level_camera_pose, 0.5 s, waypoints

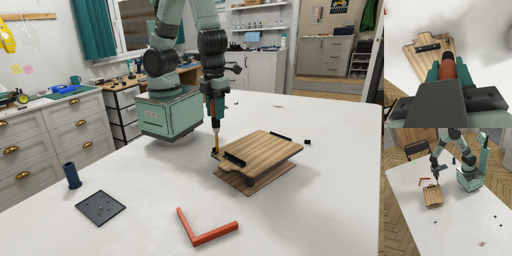R 56 280 725, 1 100 0, -58 0 81, 34. Camera 517, -3 41 91, 100 8 0
R514570431501600500442500581034

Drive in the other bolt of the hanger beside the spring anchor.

R514572431500600500442500581000
